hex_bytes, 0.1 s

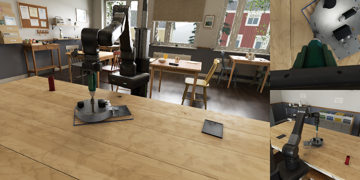R -193 258 749, -1 100 1, 15 -1 99, 31. Base. Camera 1227, 2 34 94, 100 -5 0

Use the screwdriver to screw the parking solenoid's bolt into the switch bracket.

7F67FB80D800800800CEF800800800
